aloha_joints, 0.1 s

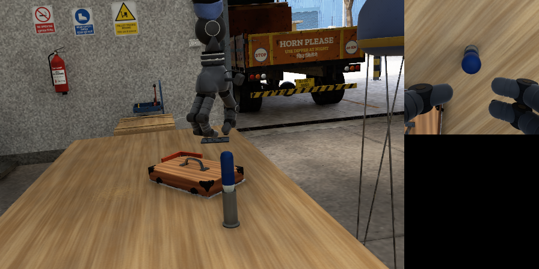R joints 91 23 -108 97 -72 -2 136, 753 -46 1012, 0 0 -100, 89 46 0, 44, tips 0 -34 164, 15 32 160, -15 32 160. Torso joints 904. Base. Camera 1111 776 1222, -35 -91 -23, -92 37 -8
[1.587, 0.400, -1.890, 1.692, -1.262, -0.033, 2.379, 0.29, 0.000, -0.034, 0.164, 0.015, 0.032, 0.160, -0.015, 0.032, 0.160, 0.904, 0.000, 0.000, 0.000]

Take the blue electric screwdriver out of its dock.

[1.586, 0.402, -1.889, 1.693, -1.261, -0.033, 2.379, 0.14, 0.000, -0.021, 0.161, 0.015, 0.020, 0.155, -0.015, 0.020, 0.155, 0.904, 0.000, 0.000, 0.000]
